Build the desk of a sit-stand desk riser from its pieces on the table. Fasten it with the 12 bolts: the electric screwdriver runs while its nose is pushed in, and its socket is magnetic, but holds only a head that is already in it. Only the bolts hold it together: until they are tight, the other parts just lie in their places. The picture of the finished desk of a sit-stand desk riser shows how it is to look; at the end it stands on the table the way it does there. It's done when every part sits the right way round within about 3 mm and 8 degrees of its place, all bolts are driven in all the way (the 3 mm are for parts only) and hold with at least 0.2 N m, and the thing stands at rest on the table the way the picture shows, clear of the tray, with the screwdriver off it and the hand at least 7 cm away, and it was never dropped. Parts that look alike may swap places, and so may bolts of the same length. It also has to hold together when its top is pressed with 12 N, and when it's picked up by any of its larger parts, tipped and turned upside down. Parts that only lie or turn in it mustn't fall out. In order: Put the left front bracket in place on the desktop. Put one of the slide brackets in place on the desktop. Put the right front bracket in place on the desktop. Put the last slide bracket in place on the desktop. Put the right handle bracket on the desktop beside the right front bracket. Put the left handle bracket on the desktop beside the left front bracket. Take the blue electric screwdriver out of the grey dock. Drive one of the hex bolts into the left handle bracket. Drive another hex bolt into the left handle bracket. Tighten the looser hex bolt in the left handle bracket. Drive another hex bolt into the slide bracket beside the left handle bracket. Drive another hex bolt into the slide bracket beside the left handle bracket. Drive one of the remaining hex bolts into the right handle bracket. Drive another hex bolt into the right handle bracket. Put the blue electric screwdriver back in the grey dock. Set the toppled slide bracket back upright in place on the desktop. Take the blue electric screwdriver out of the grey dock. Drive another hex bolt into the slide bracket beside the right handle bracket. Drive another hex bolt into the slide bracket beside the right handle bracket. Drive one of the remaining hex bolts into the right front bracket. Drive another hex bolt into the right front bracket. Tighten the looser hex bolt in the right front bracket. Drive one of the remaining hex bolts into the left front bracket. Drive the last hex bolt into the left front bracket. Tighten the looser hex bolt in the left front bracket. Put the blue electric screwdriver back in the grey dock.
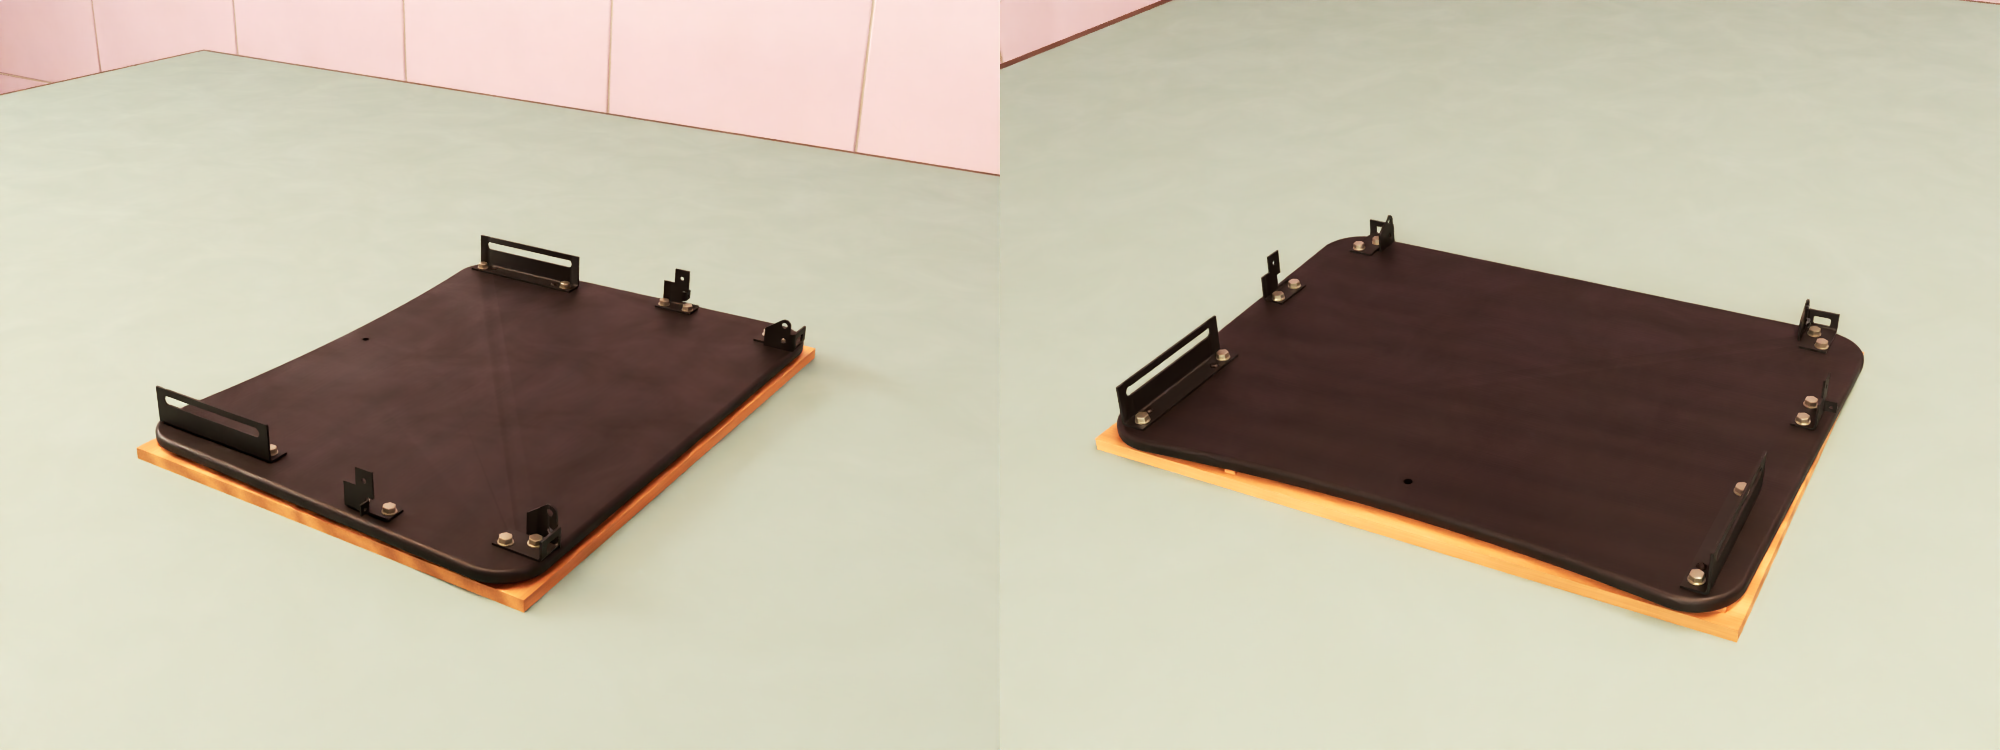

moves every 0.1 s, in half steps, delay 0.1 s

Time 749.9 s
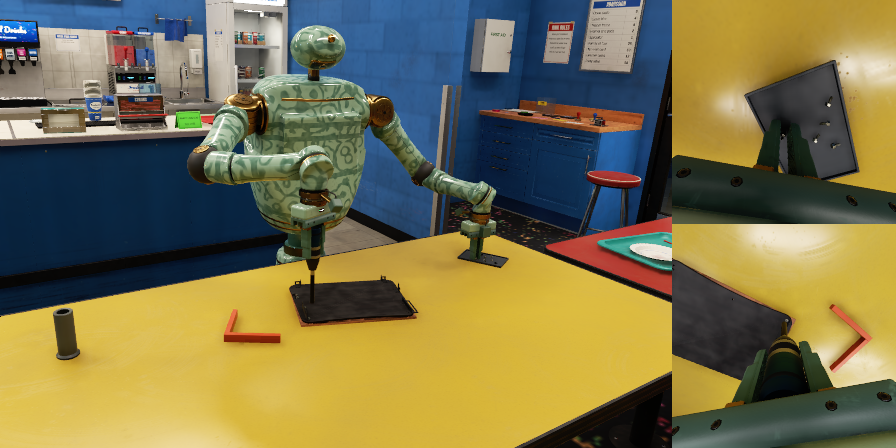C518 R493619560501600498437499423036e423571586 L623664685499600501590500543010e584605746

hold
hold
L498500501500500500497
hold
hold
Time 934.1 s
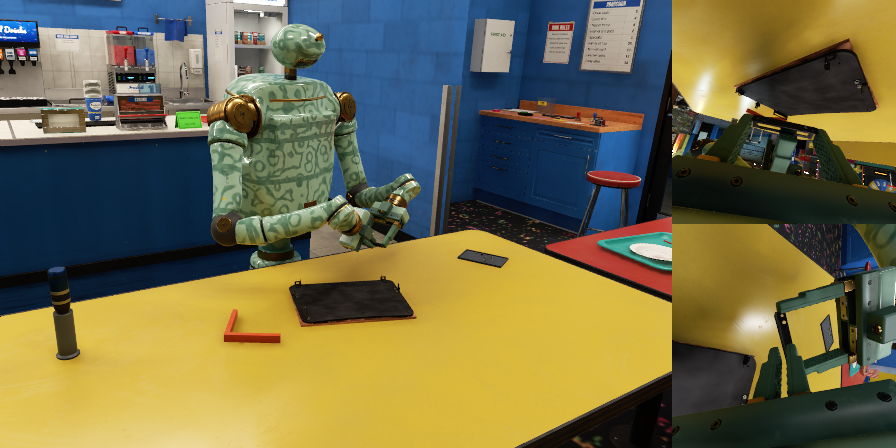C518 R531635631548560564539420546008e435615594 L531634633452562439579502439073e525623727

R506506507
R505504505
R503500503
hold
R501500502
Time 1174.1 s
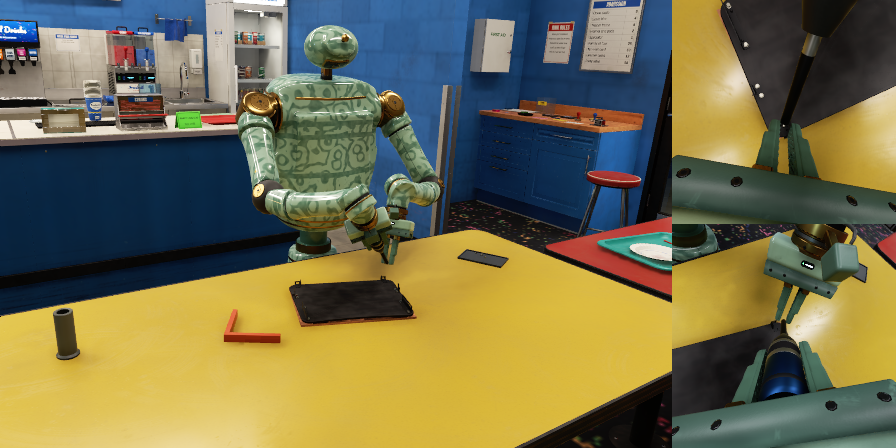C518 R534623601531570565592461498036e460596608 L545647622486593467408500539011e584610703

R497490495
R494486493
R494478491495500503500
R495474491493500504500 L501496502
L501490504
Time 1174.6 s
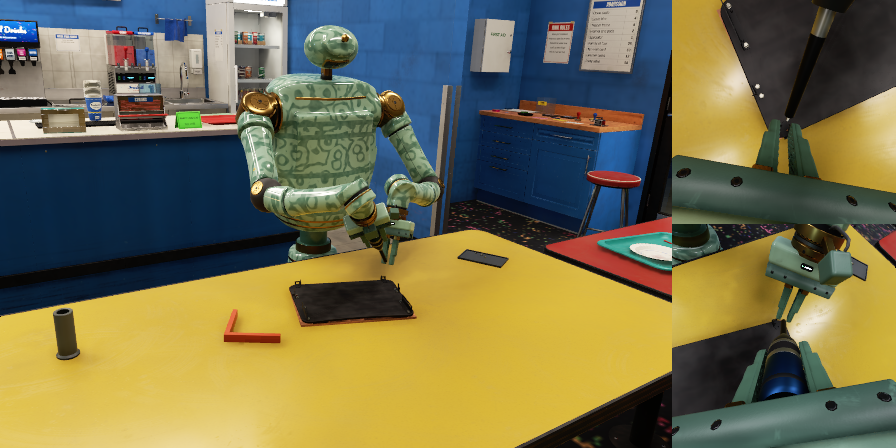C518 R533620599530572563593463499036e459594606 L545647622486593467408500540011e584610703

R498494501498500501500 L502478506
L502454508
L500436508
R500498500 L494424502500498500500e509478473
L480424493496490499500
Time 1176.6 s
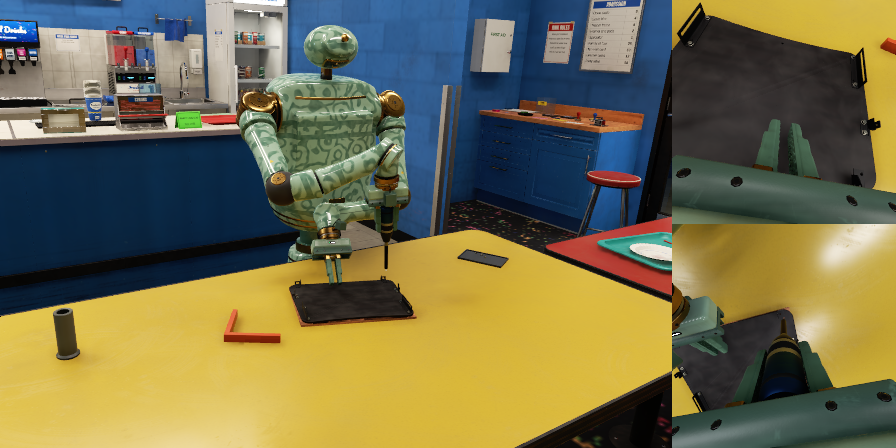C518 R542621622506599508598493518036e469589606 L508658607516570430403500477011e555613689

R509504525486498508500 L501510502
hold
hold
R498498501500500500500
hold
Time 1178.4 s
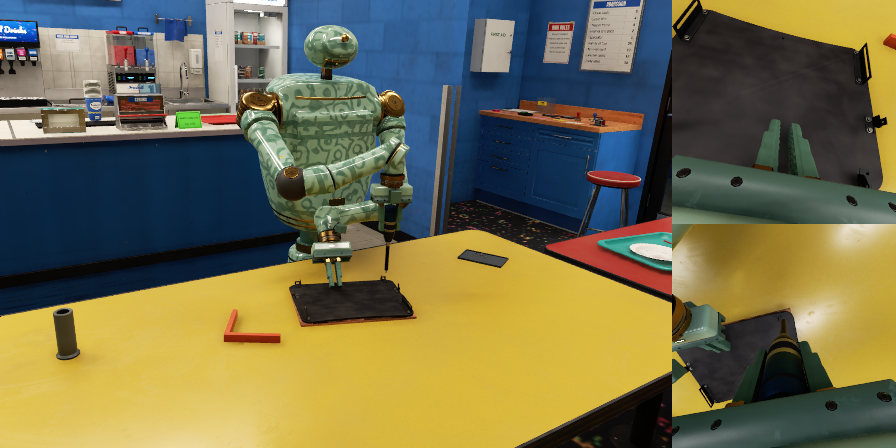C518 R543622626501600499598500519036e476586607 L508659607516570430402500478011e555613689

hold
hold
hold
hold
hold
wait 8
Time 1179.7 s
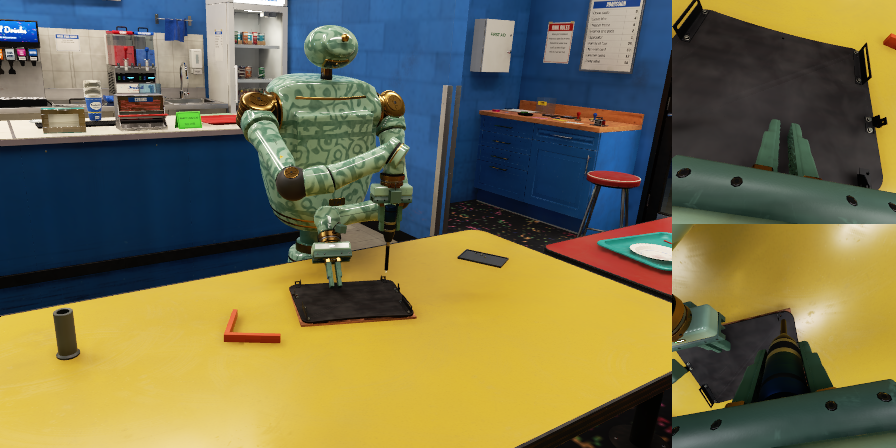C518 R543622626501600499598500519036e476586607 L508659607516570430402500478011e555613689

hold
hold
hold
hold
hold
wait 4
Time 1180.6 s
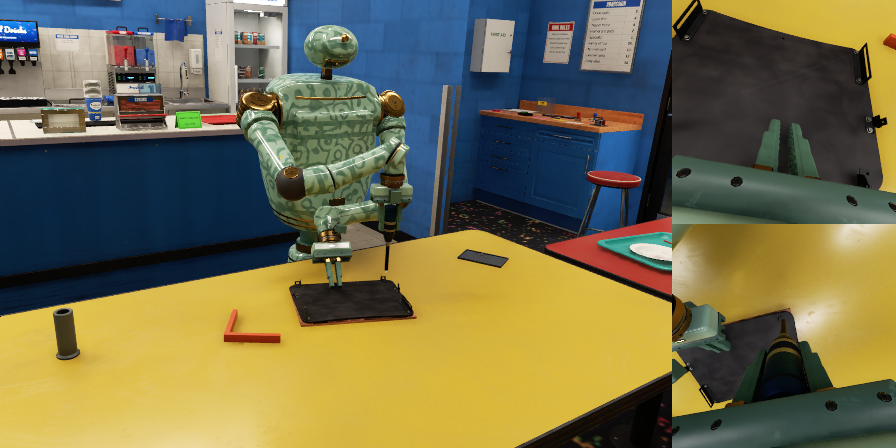C518 R543622626501600499598500519036e476586607 L508659607516570430402500478011e555613689

hold
hold
hold
hold
hold
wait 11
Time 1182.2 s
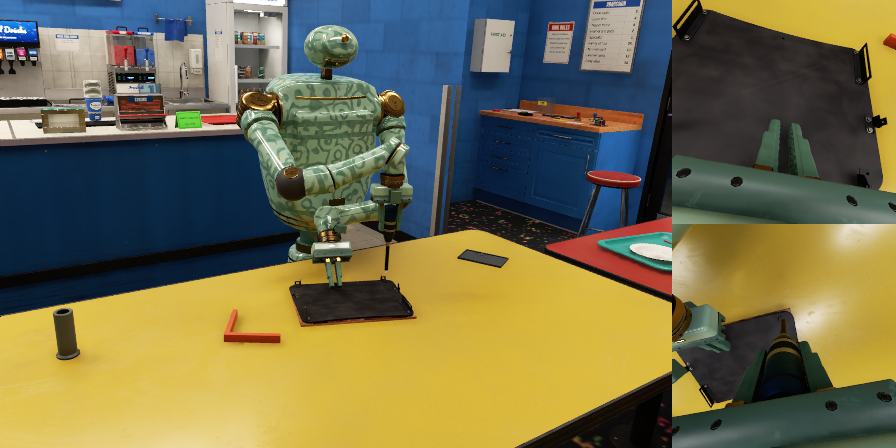C518 R543622626501600499598500519036e476586607 L508659607516570430402500478011e555613689

hold
hold
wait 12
R500498500
R501498498
R501500496e502510506
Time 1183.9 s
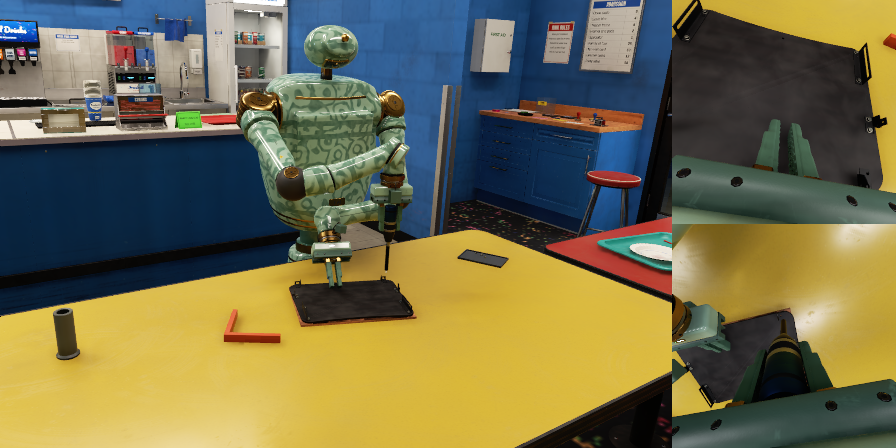C518 R543622626501600499598500519036e476586607 L508659607516570430402500478011e555613689

R503504495
R503506495
R503508495
R501508496
R501508498
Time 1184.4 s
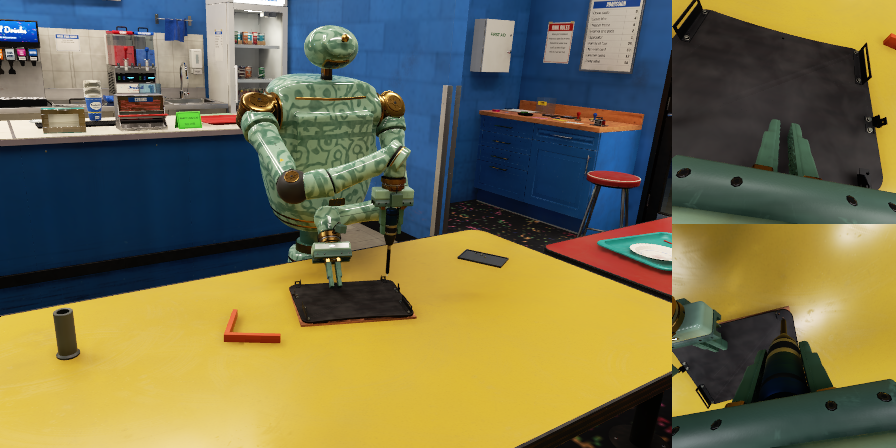C518 R544625625501600499598500519036e476589609 L508659607516570430402500478011e555614689

R499508498
R498508501
R496506501
R498506501
R498504501
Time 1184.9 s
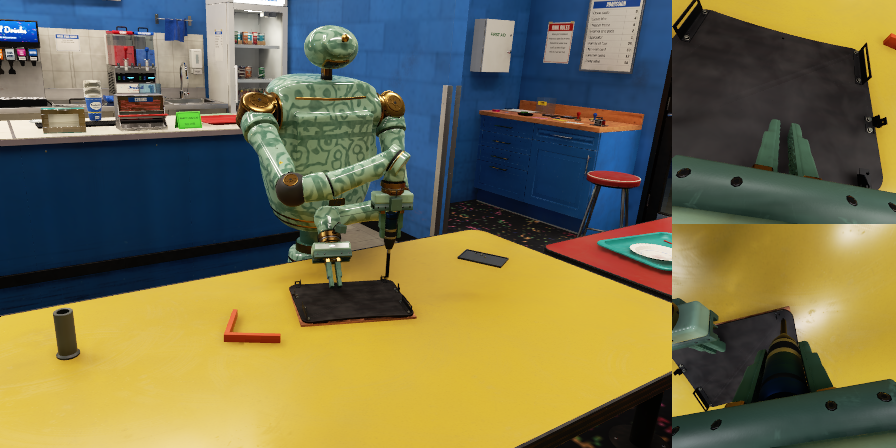C518 R544627624501600499598499519036e475591610 L508659607516570430402500478011e555614689

R500504500
R500504500
hold
R498500501
R498502501
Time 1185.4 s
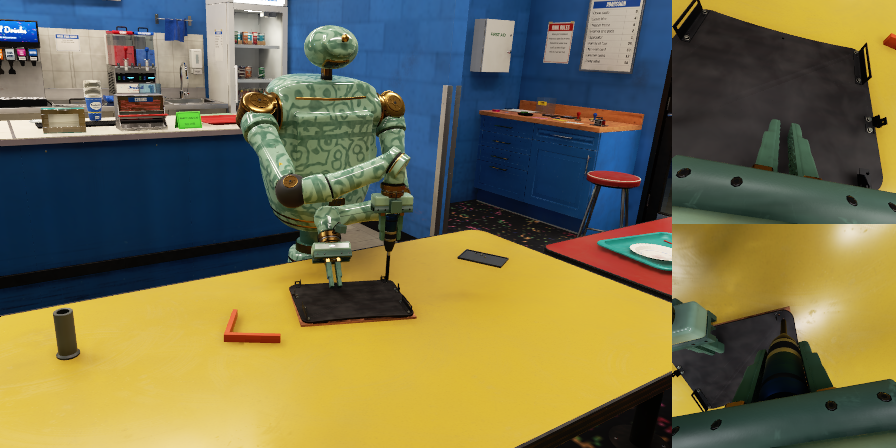C518 R544629624501600499598500519036e475592611 L508659607516570430402500478011e555614689

hold
R500498500 L500500500500500500500
hold
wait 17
R499496502
hold
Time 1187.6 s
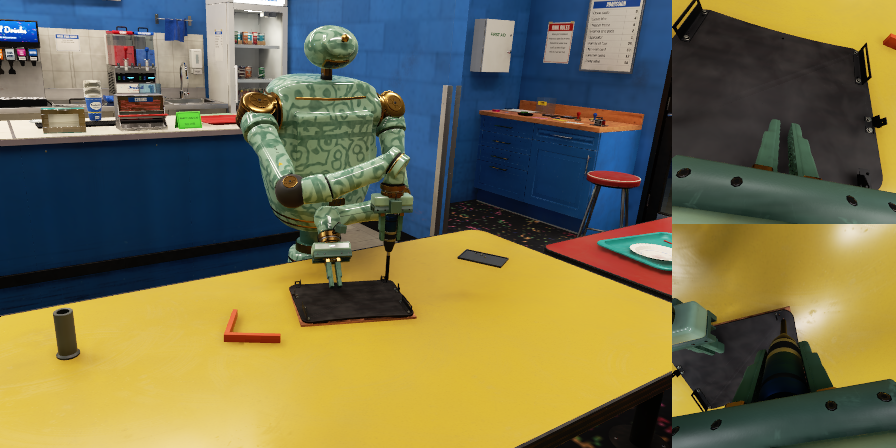C518 R544629624501600499598500519036e475592611 L508659607516570430402500478011e555614689

R501494502
hold
R501498502
hold
R498502501
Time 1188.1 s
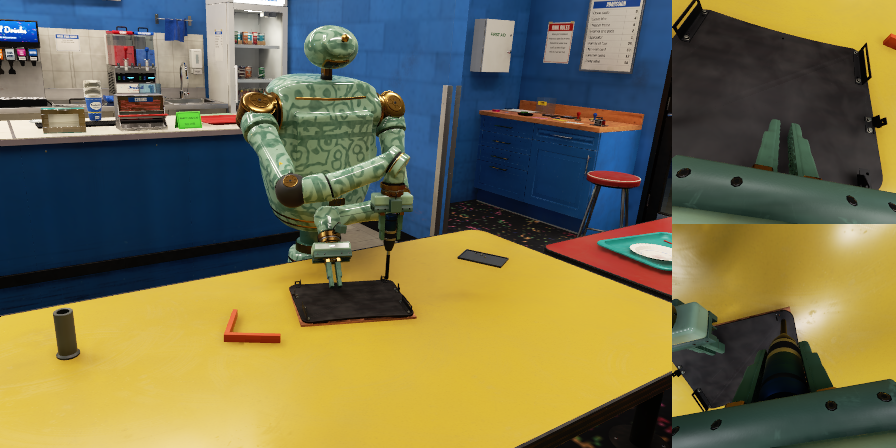C518 R544628624501600499598500519036e475592611 L508659607516570430402500478011e555614689

R498502501
R500502500
hold
R501502502
hold
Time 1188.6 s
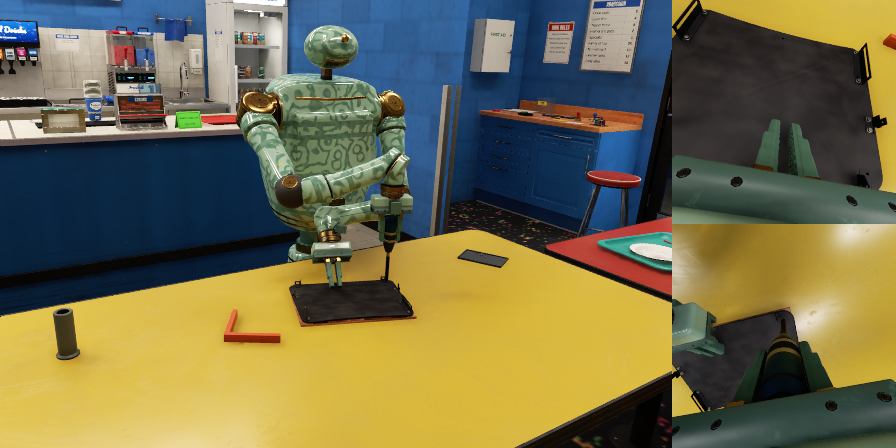C518 R544629624501600499598500519036e475592611 L508659607516570430402500478011e555614689

R500502500
hold
R500498500
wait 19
R500500500
R500502500
R500504500
R500508500
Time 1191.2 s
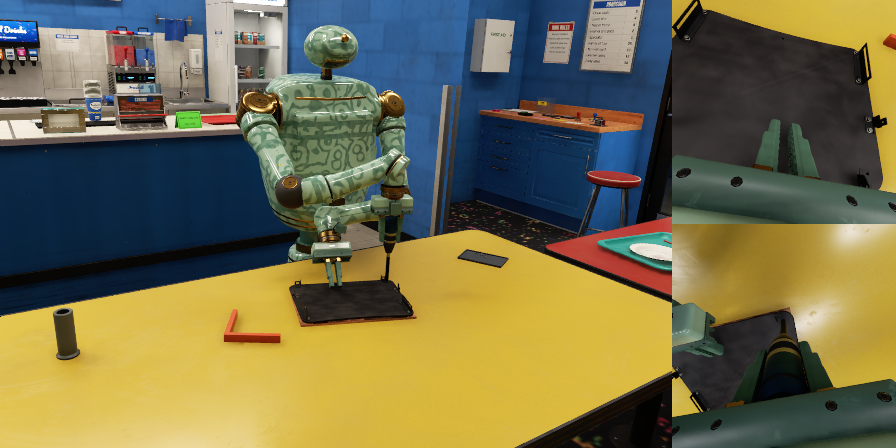C518 R544630624501600499598500519036e475593612 L508659607516569430402500478011e555614689

R498508501
R498508501
hold
hold
hold
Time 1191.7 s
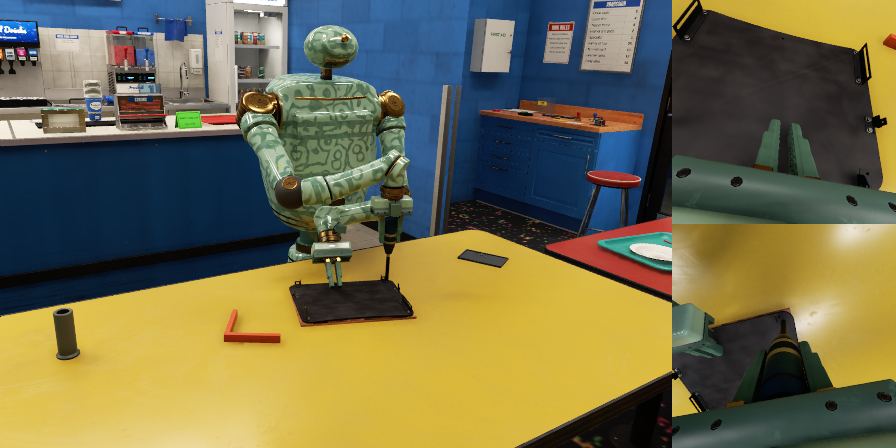C518 R544631624501600499598499519036e475593612 L508659607516569430402500478011e555614689

hold
hold
hold
hold
hold
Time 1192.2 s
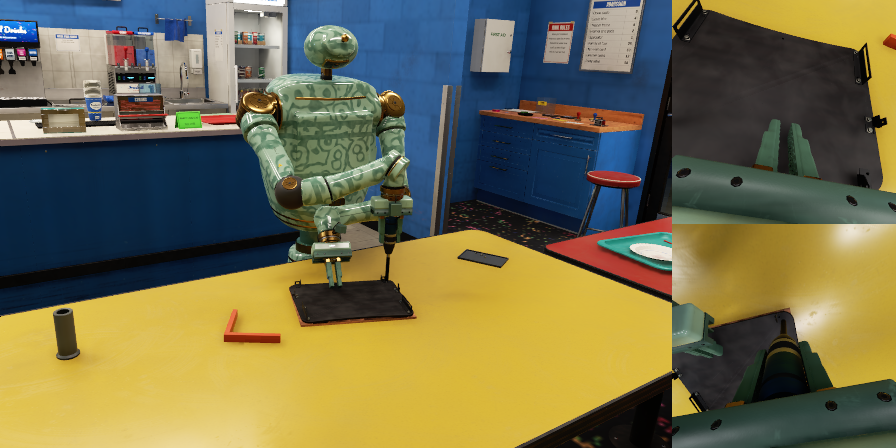C518 R544631624501600499598499519036e475593612 L508659607516569430402500478011e555614689

hold
hold
hold
hold
hold
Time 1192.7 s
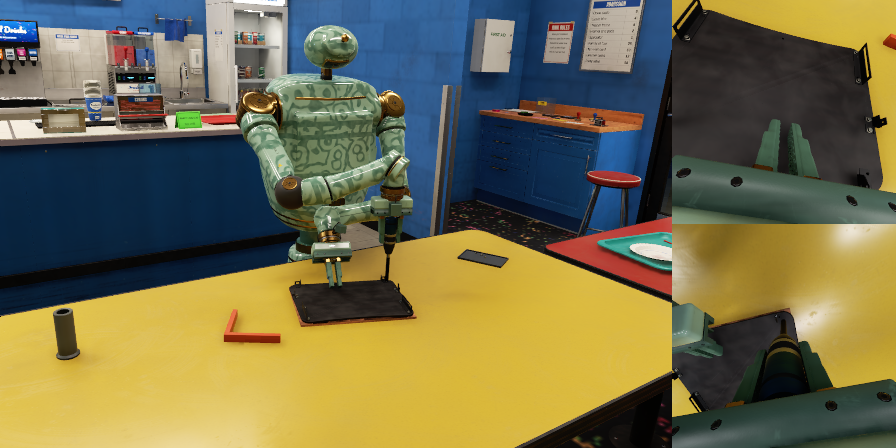C518 R544631624501600499598499519036e475593612 L508659607516569430402500478011e555614689

hold
hold
hold
hold
hold
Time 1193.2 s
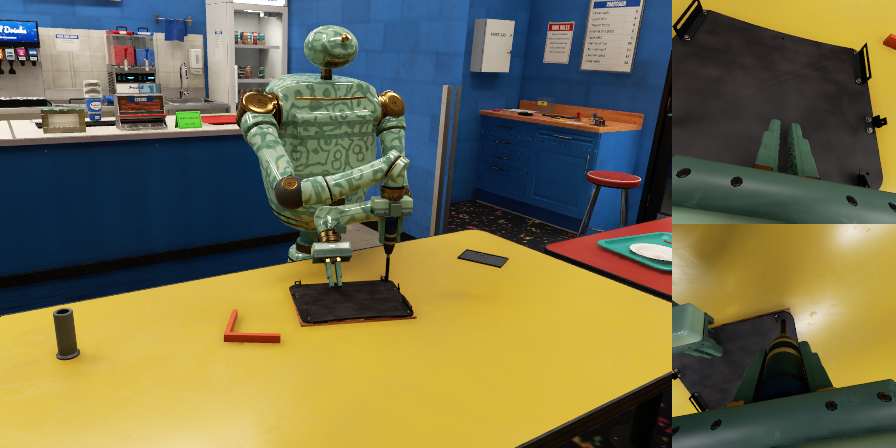C518 R544631624501600499598499519036e475593612 L508659607516569430402500478011e555614689

hold
hold
hold
hold
hold
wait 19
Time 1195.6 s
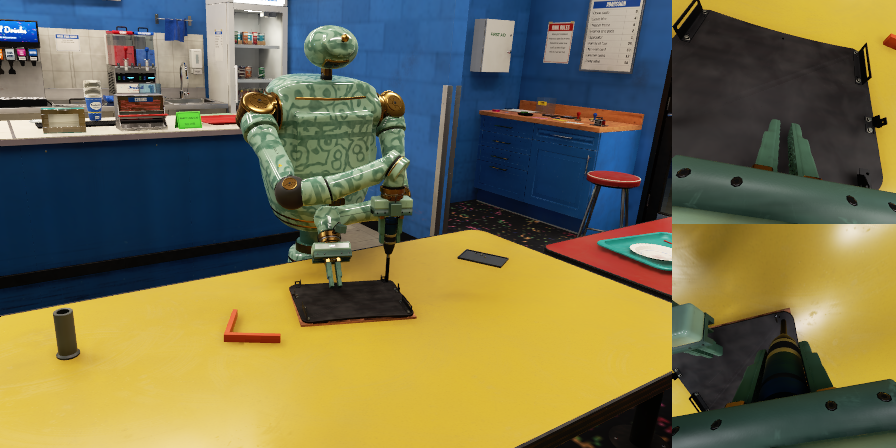C518 R544631624501600499598499519036e474593612 L508659607516569430402500478011e555614689

hold
hold
hold
hold
hold
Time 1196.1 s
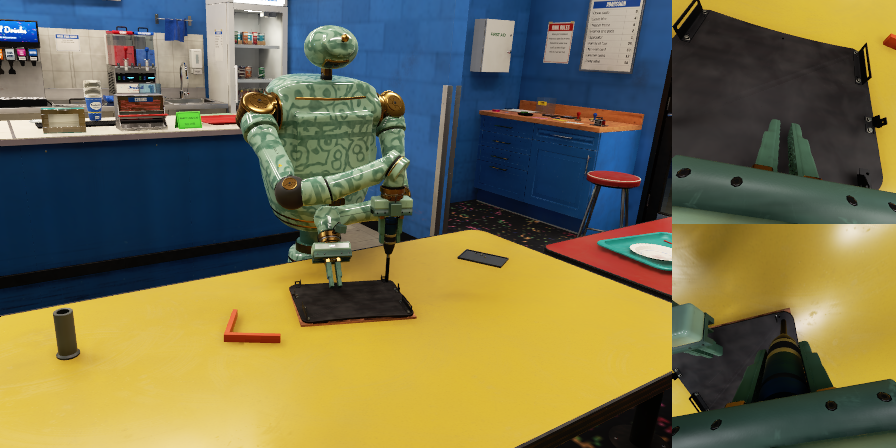C518 R544631624501600499598499519036e474593612 L508659607516569430402500478011e555614689

hold
hold
hold
hold
hold
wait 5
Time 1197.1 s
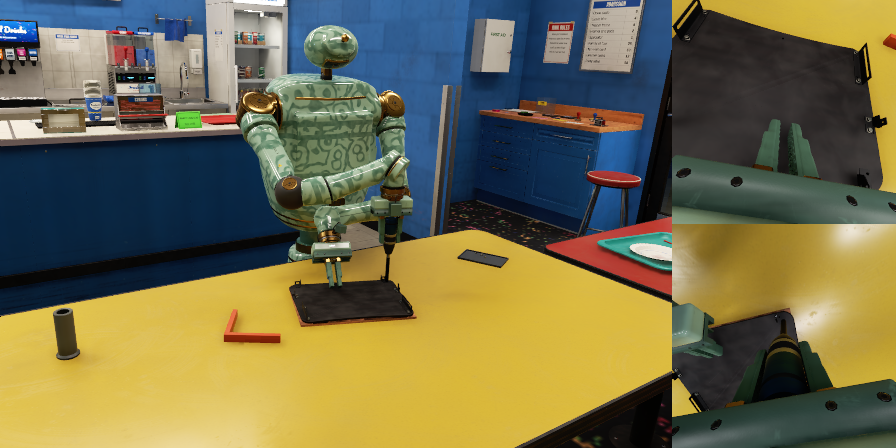C518 R544631624501600499598499519036e474593612 L508659607516569430402500478011e555614689

hold
hold
hold
hold
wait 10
R500498500
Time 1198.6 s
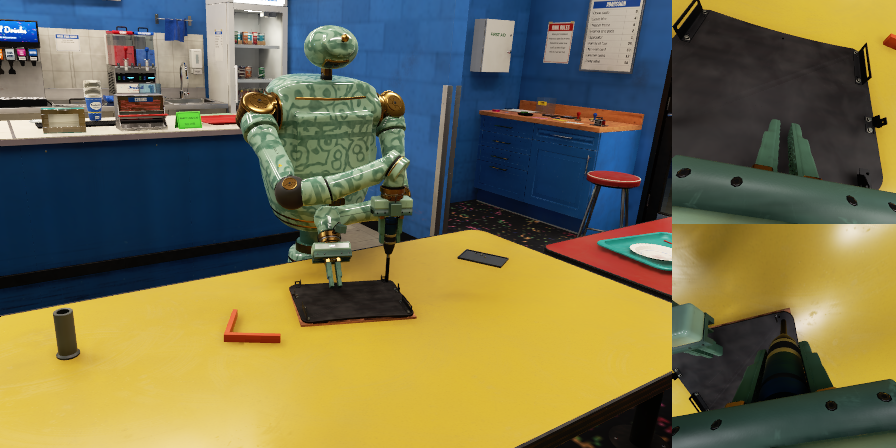C518 R544631624501600499598499519036e474593612 L508659607516569430402500478011e555614689

R500486500
R502462499
R506428500
R504434501
R502466499
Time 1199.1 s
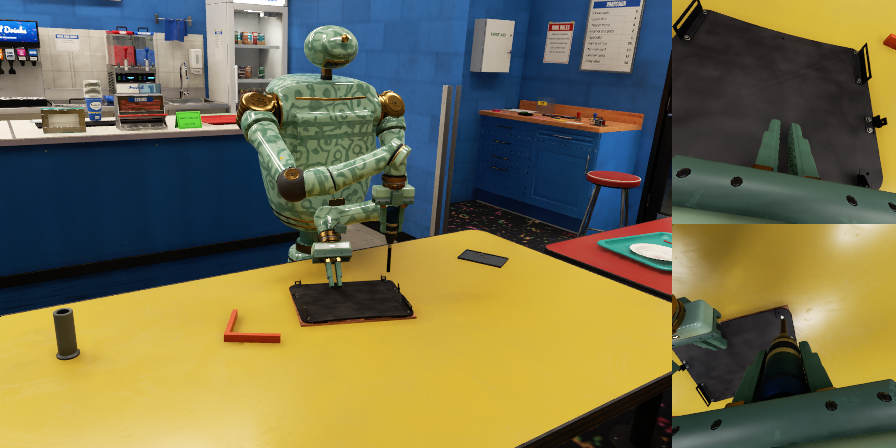C518 R545621624501600498598499519036e476587608 L508659607516570430402500478011e555614689

Le492508510
L498500501e477520529
Le463526541
Le458524544
Le458520542
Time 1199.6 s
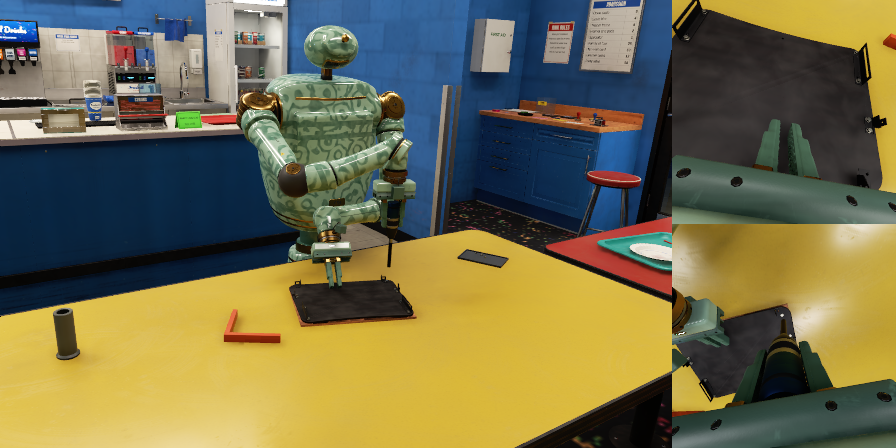C518 R545619624501600499598500519036e477583606 L508659607516570430402500478011e551617695

L501494502e470514529
L502486501
L507476512502500499500
L514472529506500500500
L525476553512502499500
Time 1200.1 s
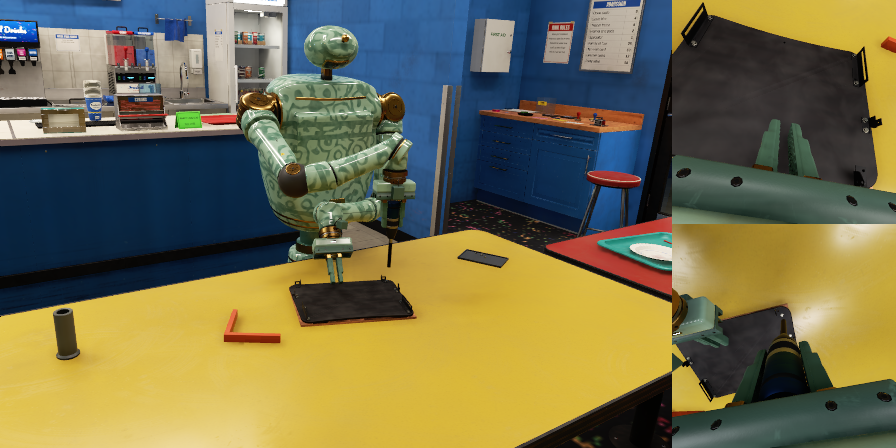C518 R545619624501600499598500519036e477583606 L509656609516571431402500478011e545621702

L537484575516502500500
L546490587518500499500
L550496592520502499500
L550498592521502501500
L552496592521502501500
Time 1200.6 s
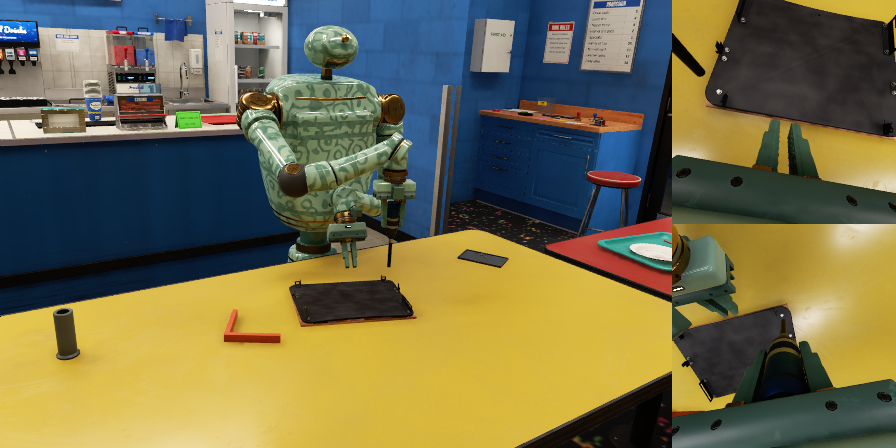C518 R545619624501600499598500519036e477583606 L520652631514581443402503481011e551625717

L557494588523502500500
L560496583523502500503
L562498578523502500500
L568500575525502500494e515492556
L574500573525502500500
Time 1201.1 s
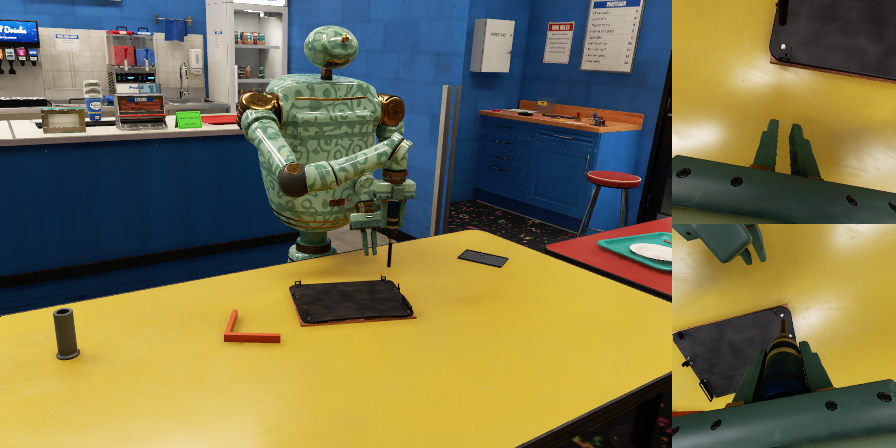C518 R545619624501600499598500519036e477583606 L537651654512591460401506484014e557625735

L573500571523504500500
L576502569523504500500
L578502566525502501500e529486538
L582502559525502501500
L590502548523504502500e540484518
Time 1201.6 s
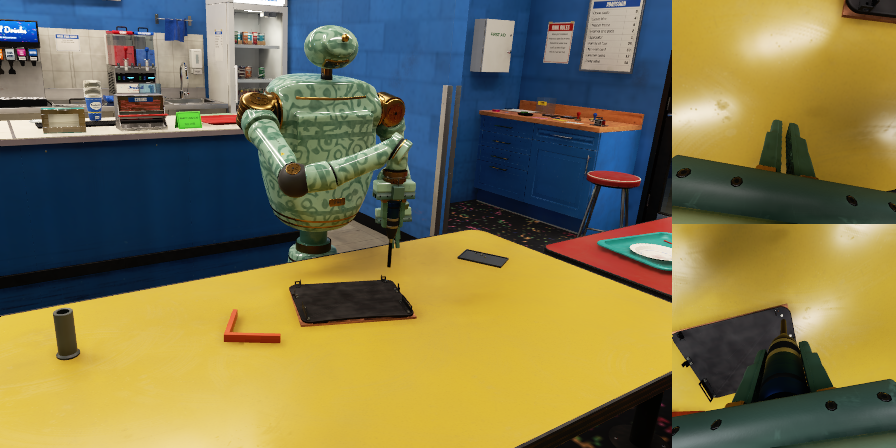C518 R545619624501600499598500519036e477583607 L557651672509598480401507489007e565621749

L594502543523504502500
L596500541523502502500
L595500539523502502500e559470505
L597500536523504502500
L596504532521504503500
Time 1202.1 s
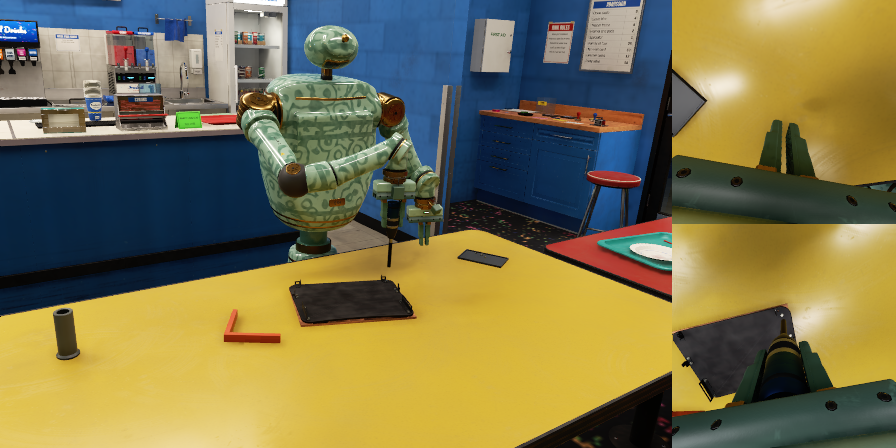C518 R545619624501600499598500519036e477583606 L583652683506600501400506494007e580614753

L596508524521504503500e564460493
L596510518521504503500
L597512513519502503500
L596514511519502503500
L594518512519504503500e518496460
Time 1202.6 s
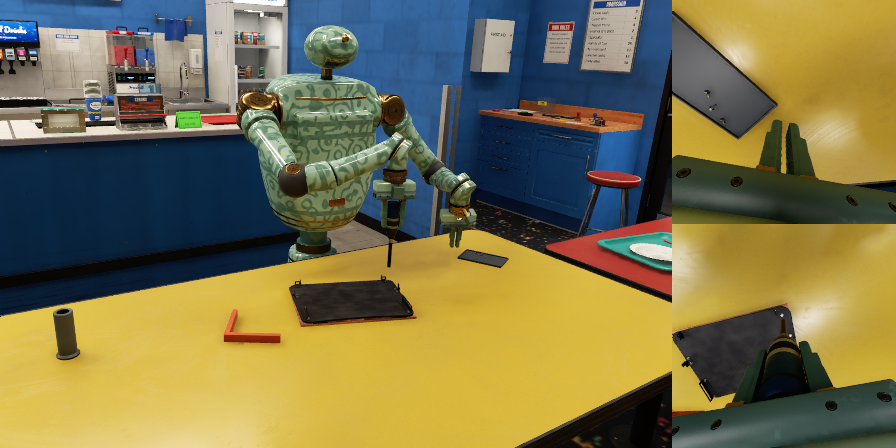C518 R545619624501600499598500519036e477583606 L610655689503598520400503498007e595605749

L592518512518504504500
L586514510517502502500
L569508509513502501500
L545506506508502500500
L522502504
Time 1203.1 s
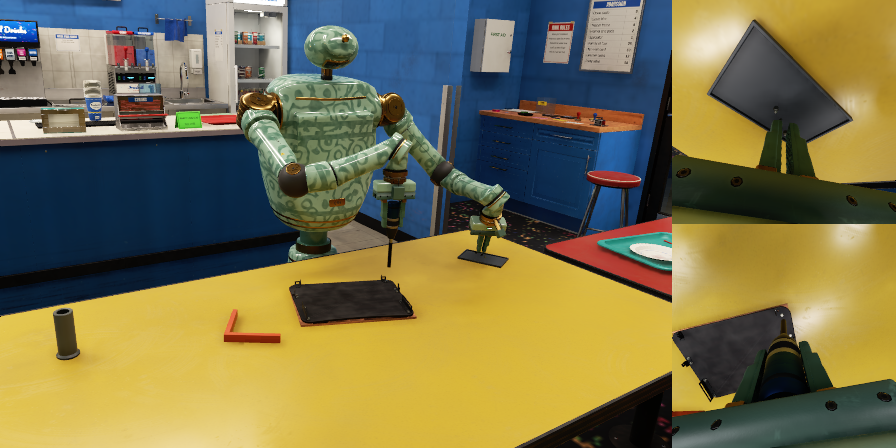C518 R545619624501600499598500519036e477583606 L632659691499594535400499500007e600603738

hold
L500500500
hold
hold
hold
hold
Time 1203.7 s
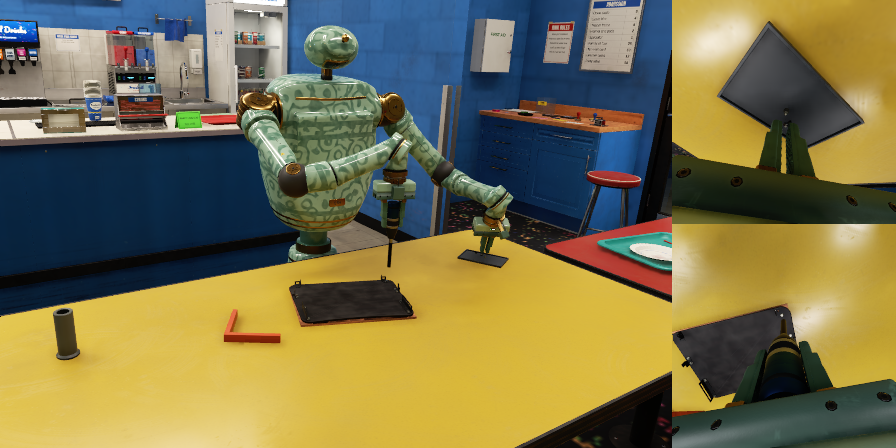C518 R545619624501600499598500519036e477583606 L634659692500593536400500501007e600603736

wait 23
L501506502500496500500
L501518502500490500500
L501520502e489512490
L501514502499496498500
L500508500
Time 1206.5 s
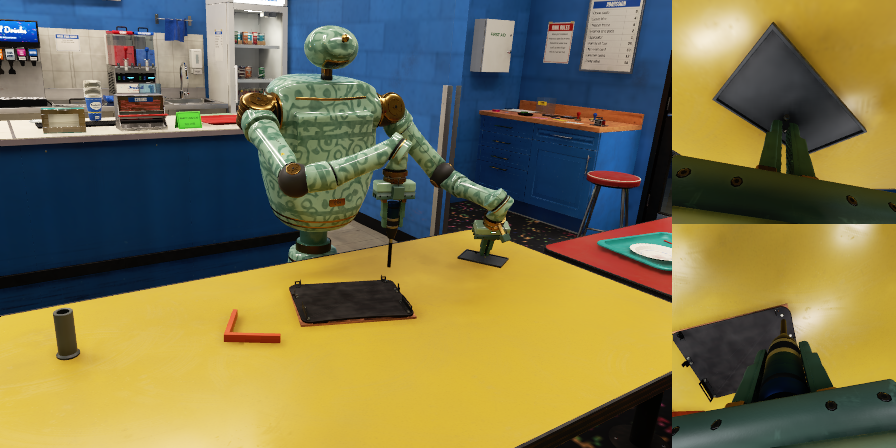C518 R545619624501600499598500519036e477583606 L634662692499593536400500496007e599604735

L500502500500500500500
hold
hold
hold
hold
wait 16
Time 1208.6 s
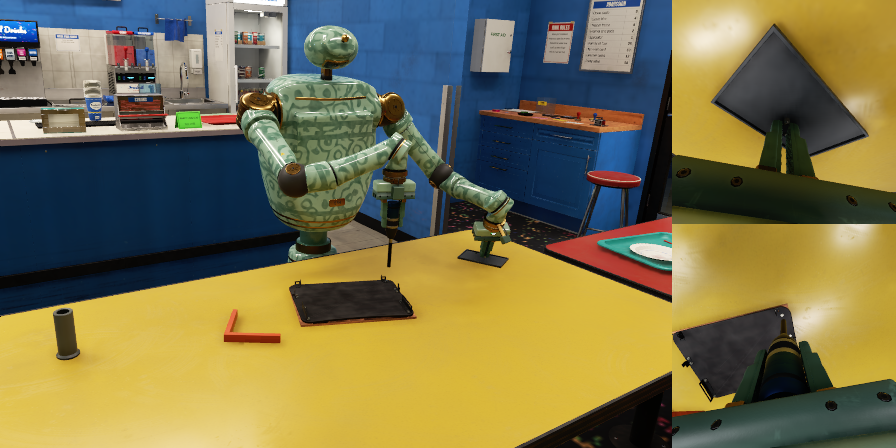C518 R545619624501600499598500519036e477583606 L634663692499593536400500496007e598605734

hold
hold
hold
L500500500500500500493
hold
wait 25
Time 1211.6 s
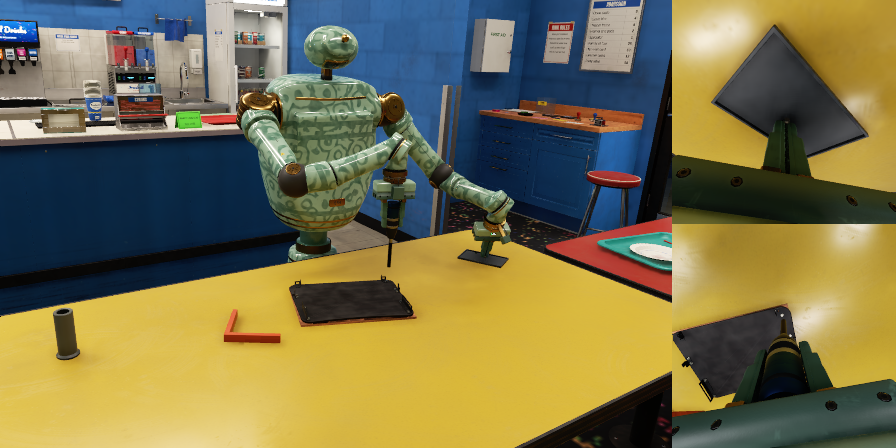C518 R545619624501600499598500519036e477583606 L634663692499593536400500496001e598605734

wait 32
L498494501
L498486501
L495470497498502501500
L489458490496502501500e520478513
L470458475493504504500
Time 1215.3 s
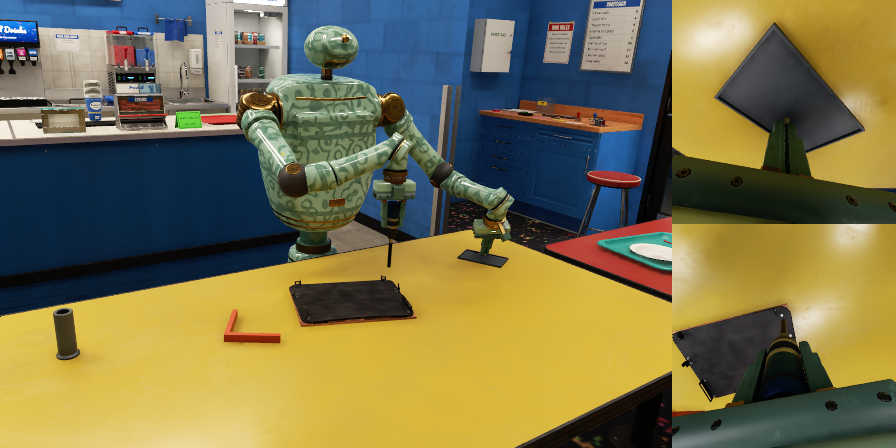C518 R545619624501600499598500519036e477583606 L634660691499594535400500496001e599604735

L452466459486508508500
L435476445481510507500
L423486436477512508500
R501490496505500497500 L416492434475512509500
R505484488514500492500 L414494434475512509500
